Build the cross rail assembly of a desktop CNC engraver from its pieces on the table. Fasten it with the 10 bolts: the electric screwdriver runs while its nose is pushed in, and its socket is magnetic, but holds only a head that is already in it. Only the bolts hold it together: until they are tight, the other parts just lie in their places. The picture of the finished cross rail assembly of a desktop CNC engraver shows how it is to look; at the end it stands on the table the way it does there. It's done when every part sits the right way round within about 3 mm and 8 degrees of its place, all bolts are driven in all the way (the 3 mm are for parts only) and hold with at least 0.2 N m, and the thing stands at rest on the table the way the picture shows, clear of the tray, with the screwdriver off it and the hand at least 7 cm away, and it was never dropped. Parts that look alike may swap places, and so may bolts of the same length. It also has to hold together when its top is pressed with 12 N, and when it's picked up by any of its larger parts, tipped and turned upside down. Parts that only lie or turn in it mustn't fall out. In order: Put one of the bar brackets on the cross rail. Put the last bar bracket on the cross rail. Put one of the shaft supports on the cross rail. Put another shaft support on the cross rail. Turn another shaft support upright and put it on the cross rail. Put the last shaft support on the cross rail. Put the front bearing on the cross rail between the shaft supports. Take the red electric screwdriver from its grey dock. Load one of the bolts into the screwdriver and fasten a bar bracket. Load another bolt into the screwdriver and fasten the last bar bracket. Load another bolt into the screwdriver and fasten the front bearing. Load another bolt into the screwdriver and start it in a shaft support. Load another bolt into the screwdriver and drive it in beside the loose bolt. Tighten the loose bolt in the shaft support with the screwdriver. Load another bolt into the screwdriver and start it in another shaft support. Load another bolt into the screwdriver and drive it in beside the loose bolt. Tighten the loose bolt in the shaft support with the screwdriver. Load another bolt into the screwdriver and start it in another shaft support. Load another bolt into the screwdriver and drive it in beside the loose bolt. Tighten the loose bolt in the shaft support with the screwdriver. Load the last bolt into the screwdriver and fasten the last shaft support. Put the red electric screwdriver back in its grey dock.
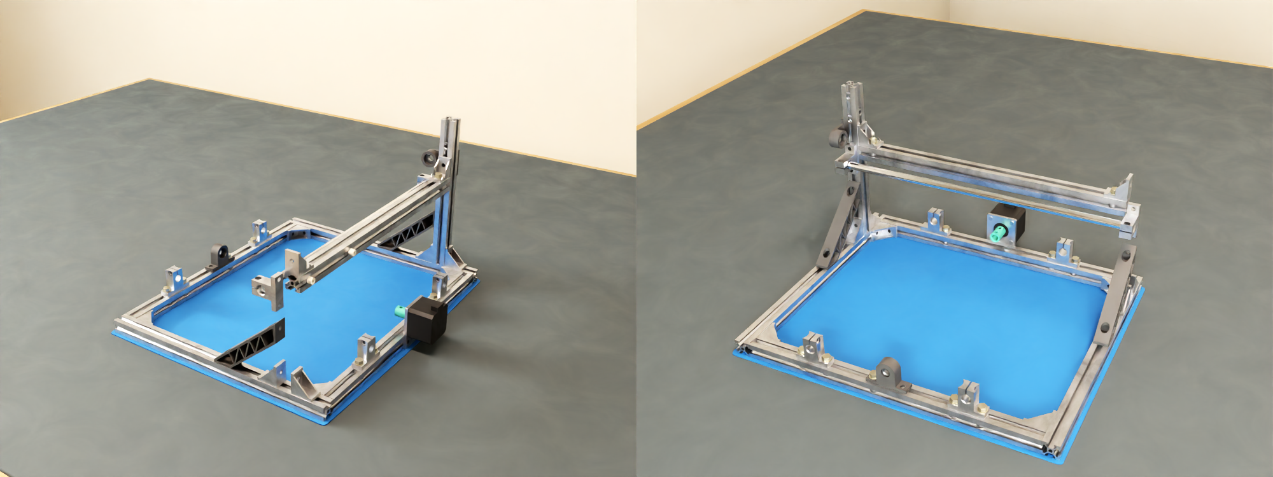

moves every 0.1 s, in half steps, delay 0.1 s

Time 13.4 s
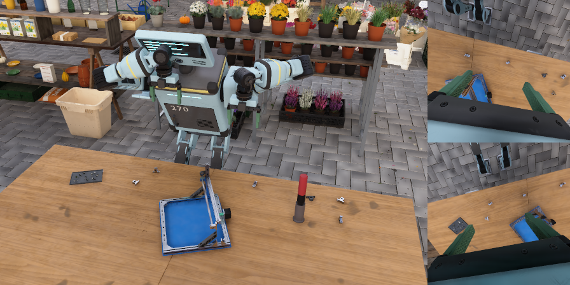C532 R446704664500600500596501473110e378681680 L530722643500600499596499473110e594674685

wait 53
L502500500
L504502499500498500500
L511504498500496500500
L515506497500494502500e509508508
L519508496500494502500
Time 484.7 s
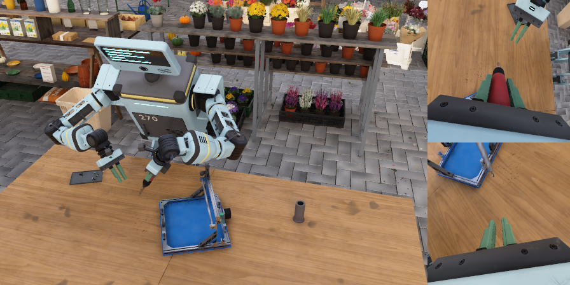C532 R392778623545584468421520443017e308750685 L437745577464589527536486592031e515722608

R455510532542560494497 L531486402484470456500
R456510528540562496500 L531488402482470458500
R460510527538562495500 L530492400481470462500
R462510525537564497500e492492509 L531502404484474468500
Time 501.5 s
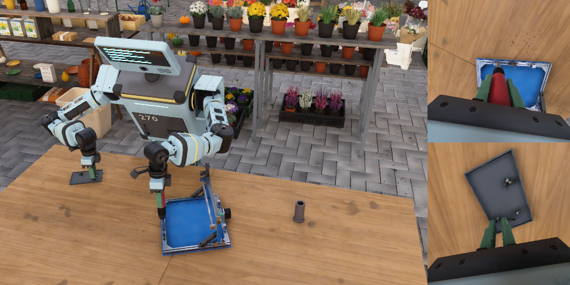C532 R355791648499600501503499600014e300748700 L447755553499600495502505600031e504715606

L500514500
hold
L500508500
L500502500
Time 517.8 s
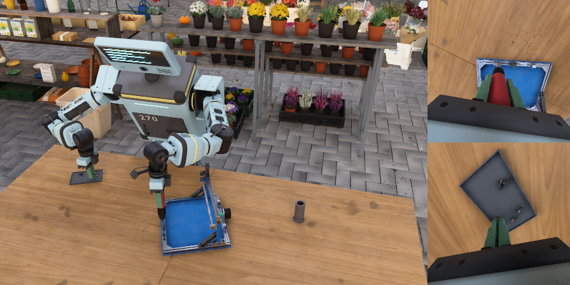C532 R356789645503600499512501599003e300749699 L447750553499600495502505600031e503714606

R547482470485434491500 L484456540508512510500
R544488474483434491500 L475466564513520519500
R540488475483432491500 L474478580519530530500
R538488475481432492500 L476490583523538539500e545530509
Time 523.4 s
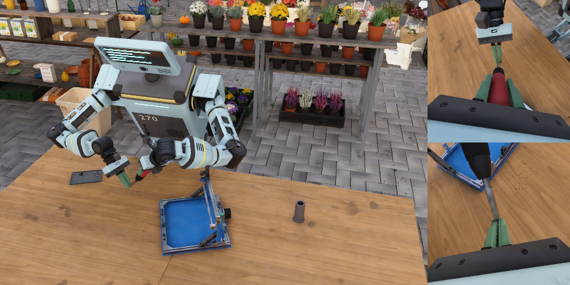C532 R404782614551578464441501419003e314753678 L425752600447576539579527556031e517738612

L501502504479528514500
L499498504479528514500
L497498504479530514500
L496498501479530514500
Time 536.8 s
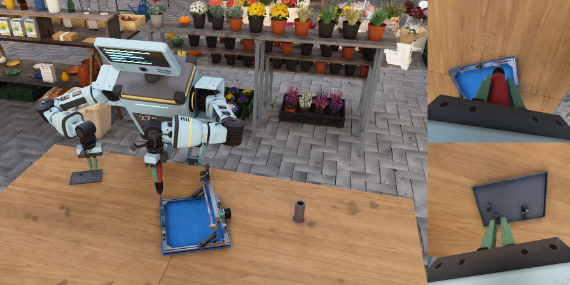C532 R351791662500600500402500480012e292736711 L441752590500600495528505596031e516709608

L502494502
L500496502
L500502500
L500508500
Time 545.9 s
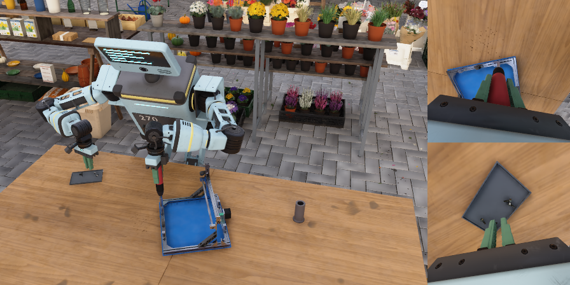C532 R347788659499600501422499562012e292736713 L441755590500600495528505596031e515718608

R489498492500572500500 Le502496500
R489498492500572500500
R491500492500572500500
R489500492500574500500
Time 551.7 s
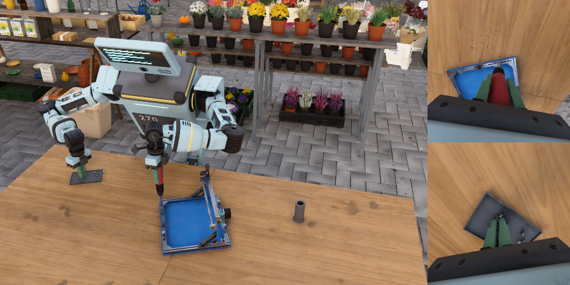C532 R339796654500600501554499584002e293739715 L441755590500600495528505596031e515717608

hold
R500500498
R502500492
R503500486
R501500484
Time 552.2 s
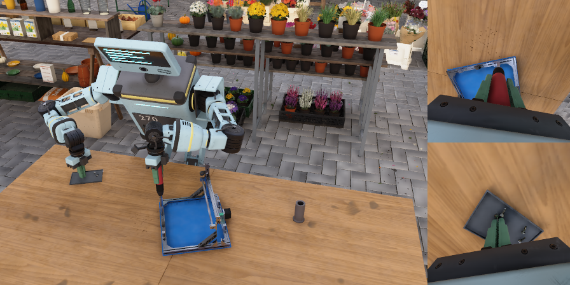C532 R340796652500600501554499584003e293740713 L441755590500600495528505596031e515717608

R500500488
R501500494
R500500498500500500515
R500500500500500500508
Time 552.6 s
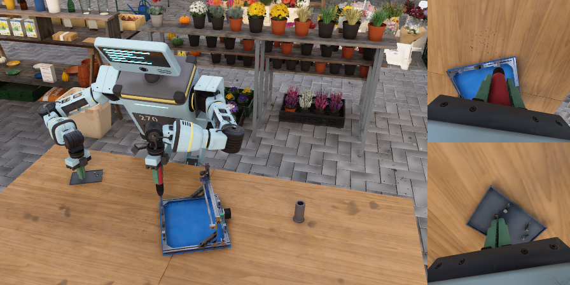C532 R340796650500600501554499584004e294741712 L441755590500600495528505596031e515717608

hold
hold
R500496502
R497490504
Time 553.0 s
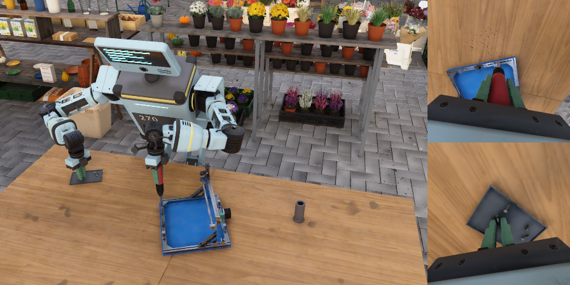C532 R340795651500600501554499584011e294741712 L441755590500600495528505596031e515717608

R495484505
R495480505
R495482503
hold
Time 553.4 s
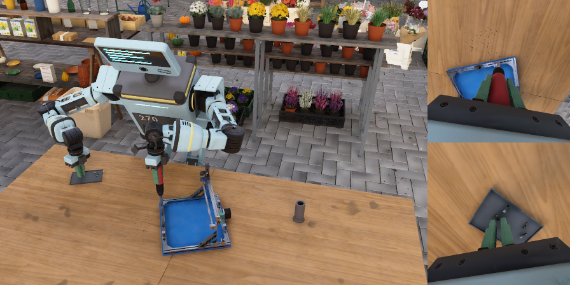C532 R339792651500600501554499584011e293739713 L441755590500600495528505596031e515717608

hold
hold
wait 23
R500502500498492500500
R500506498498480500500
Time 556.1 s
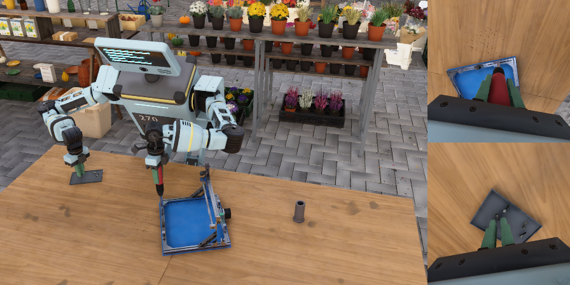C532 R339791651500600501553499585011e293739713 L441755590500600495528505596031e515717608

R500508498500482500500
R500510498500490500500
R500510500
R502510500
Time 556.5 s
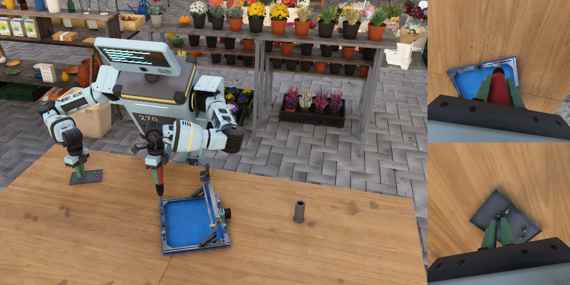C532 R339793651500600501544499590011e293739713 L441755590500600495528505596031e515717608

R502510500
R500510502
R500510502
R500508500
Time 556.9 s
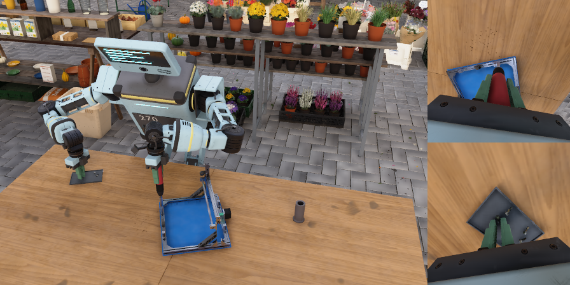C532 R339796651500600501544499590011e293740713 L441755590500600495528505596031e515717608

R500500500
hold
hold
hold
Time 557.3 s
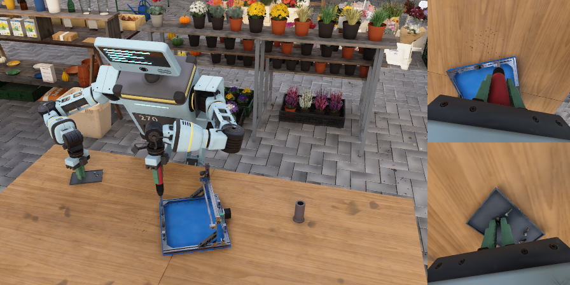C532 R339796651500600501544499590011e293740713 L441755590500600495528505596031e515717608

hold
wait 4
R500500500500500500489
hold
hold
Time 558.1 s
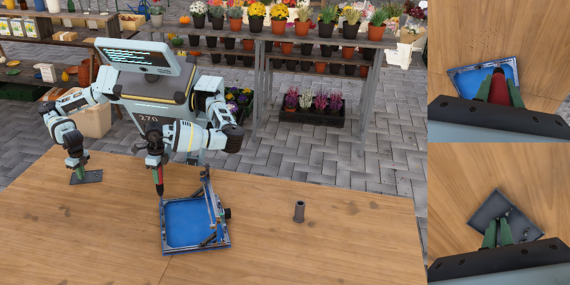C532 R339796651500600501544499590003e293740713 L441755590500600495528505596031e515717608

hold
hold
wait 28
R502498500
R504482499 L500492500
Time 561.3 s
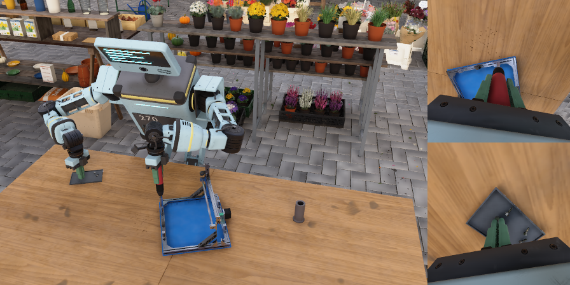C532 R339796651500600501544499590003e293740713 L441755590500600495528505596031e515717608

R509462494500496498500 L500486502
R528458483497476495500 L499476504
R546468472491452492500 L499474506e500476500
R555478470489438492500 L499472506e502464500
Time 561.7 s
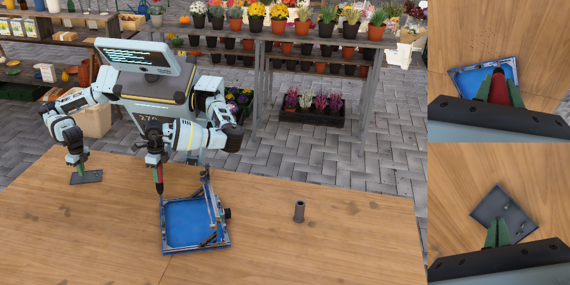C532 R343789649503600499532500595003e294740709 L441752591500600495528505596031e515714608

R554484472487434491500 L499470504e504458501
R552488474485434491500e509508473 L490466508506506509500e507464504
R550488475483434493500 L479462512516512522500
R546490474481434494500 L478470510524520533500
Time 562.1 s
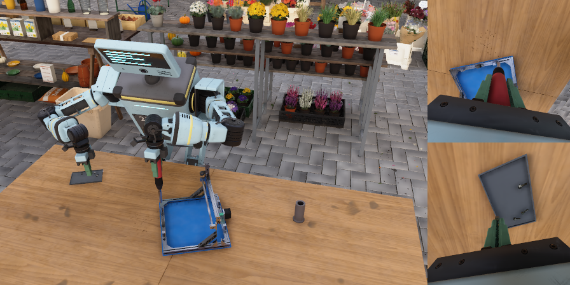C532 R354785643512599492484509598003e296742702 L439745592495600498531503595031e516707608

R545496476481434494500 L484494507529524540500
R541490476478436496500 L485500503528524546500
R541490476478436498500 L485508505525524548500
R540492475476436499500 L478518510523522547500
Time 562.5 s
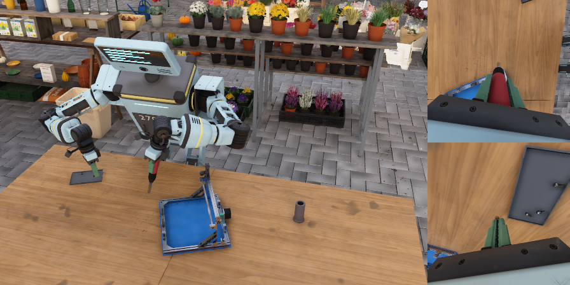C532 R364784638521597486441524577003e298744698 L435744594467592521547497588031e523718610

R540492475474436499500 L470526517522520545500
R539492477473436501500e505500483 L470526519514514531500
R541494479471438502500 L474522517506506513500
R543494478469438504500 L485512513
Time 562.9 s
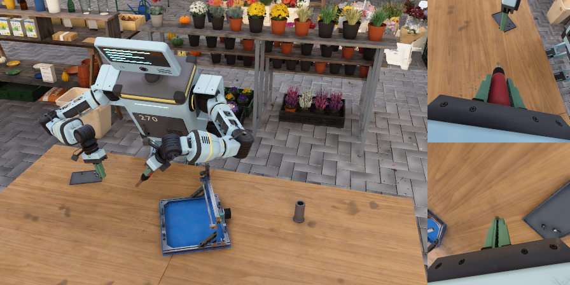C532 R373782632529593480413535535003e300745694 L430749597447576537558501581031e524728612

R543494478469438504500 L495504505
R543492476467440504500
R543492476466442506500 L500498500502500502500
R545492476464442507500
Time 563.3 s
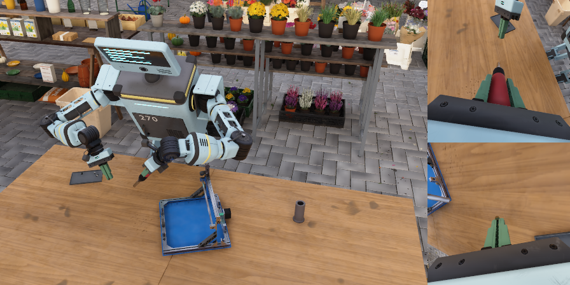C532 R382781627538589473408535485003e303747690 L428750598447576537558501581031e523728612

R548490475462442509500
R550492473462444509500e516500472
R551494469462446509500
R553498468464450509500
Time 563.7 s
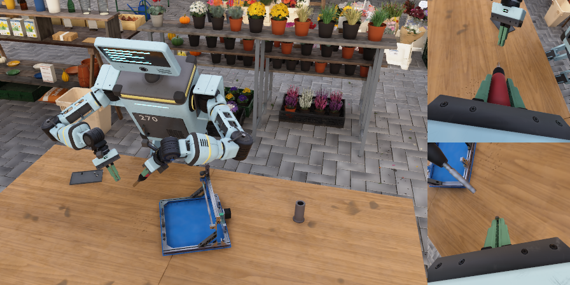C532 R393779621546583467422519440003e307747684 L428750598447576538558501581031e523728612

R553504470466456510500
R544510472476472506500
R531518478489490502500
R517516487
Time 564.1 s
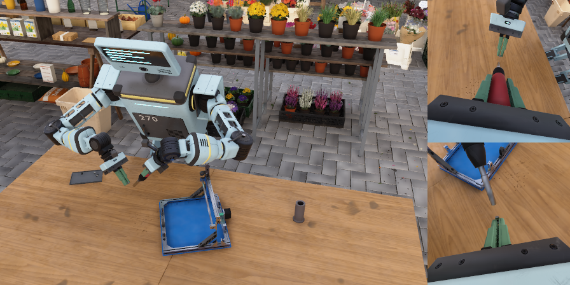C532 R403780615551578464441501419003e312750678 L428750598447576538558501581031e523728612

R507506495500500500500
hold
hold
hold
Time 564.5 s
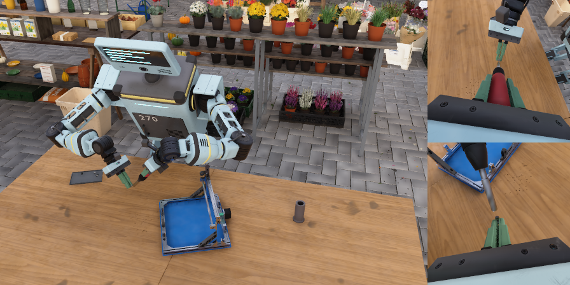C532 R405782614551578463441500419003e313751677 L428750598447576538558501581031e523728612

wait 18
L498498502
L491496504
L486496507
L486500509
L488504510
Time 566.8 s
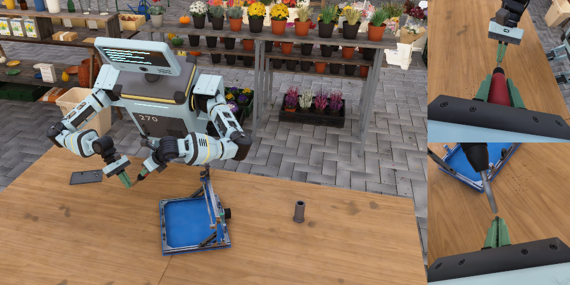C532 R405782614551578463441500419003e313751677 L426750599447576538558501581031e522728612

L493506507
L495504503495506503500
R500498500 L495502503488518508500
L495500503483526513500
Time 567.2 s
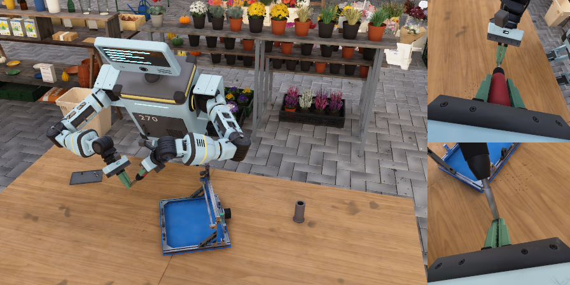C532 R404782614551578464441501419003e313751677 L425751600447576538563506577031e521729611

L498502500480528517500
L498504498480530517500
L500504498481530515500
L502504502479530514500
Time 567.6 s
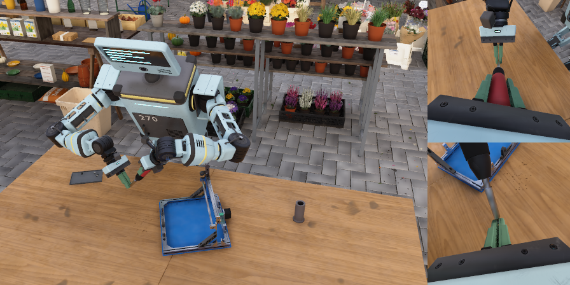C532 R404782614551578464441501419003e313751677 L425751600447576538577523560031e520731611

L503504505478530516500
L503502507478530516500
L501500506481530515500
L497500504481530513500
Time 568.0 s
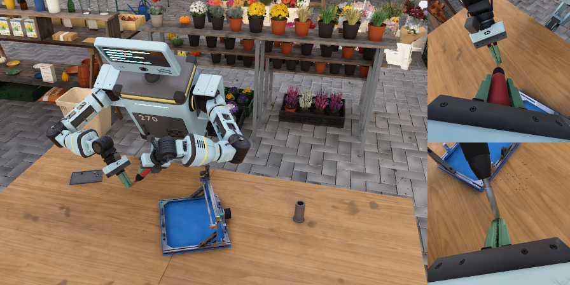C532 R404782614551578464441501419003e313751677 L425751600447576537583538540031e521732612

L496500501481530515500
L496500501481530515500
L496500499481530515500
L496502499480530517500
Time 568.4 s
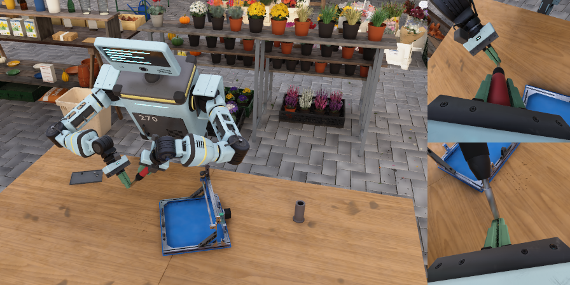C532 R404782614551578464441501419003e313751677 L425751600448577538585550515031e519733612

L498504500480530517500e500502500
L500504502493508505500
L499504504524462482500
L499504504550428465500
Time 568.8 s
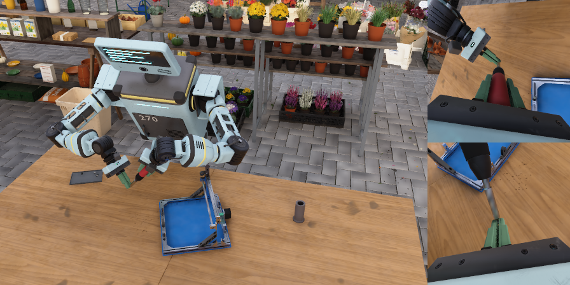C532 R404782614550578464441501419003e313751677 L425752600448576538583555503031e519733612

L497502504559414459500
L497502504560412455500
L497502504559414457500
L500500502550430465500e507482497
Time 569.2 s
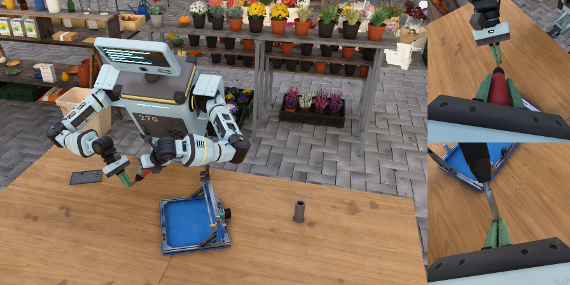C532 R404782614551578464441501419003e313751677 L424752600447576537570515570031e521731612

L500500502526464483500
hold
hold
hold
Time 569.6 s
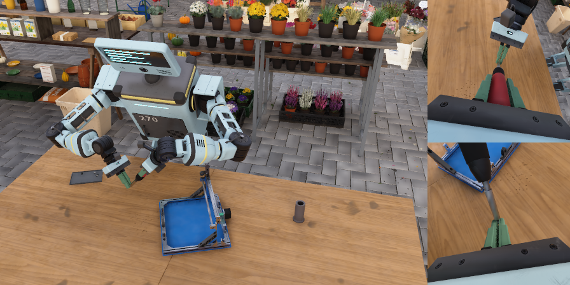C532 R404782614551578464441501419003e313751677 L424752600446576537552495585031e522729611

L500502502
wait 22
R502498498498500500514
R502498498498500500509
R500500500
hold
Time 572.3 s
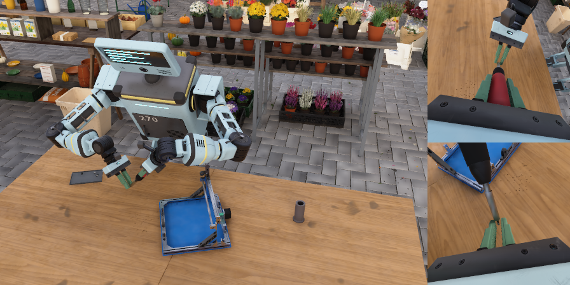C532 R405782614551578463441500419012e313751677 L424752601446576537552495585031e522729611

R495494503 L507490495500500498500
R488484508 L523476484499500496500
R469478521504502501500e474476519 L537466467495494485500
R446478536510506502505 L548462454486488467500
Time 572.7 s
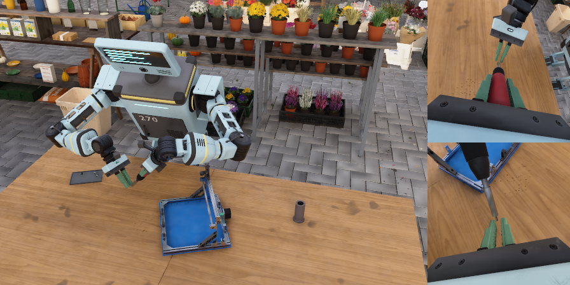C532 R401779616550578464441501419012e310749679 L429748597450579535550493586031e523725611

R425486550515512505500 L545464450479484451500
R417502561523518509497 L536472452476482444500
R412512562528524512500 L536488454472480446500
R413516558530528514500 L540510451471480450500
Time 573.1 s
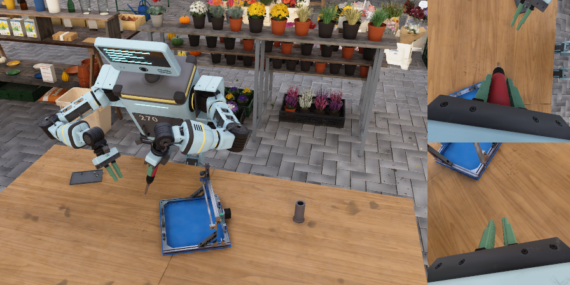C532 R384778628541586470431508429017e301743691 L438743587481597515535492593031e516712608

R414518556531530516507e468466547 L537526458477484461500
R413518558531532516500 L521534476
R413516560531534518500 L508528489497498495500
R412514562529536520500
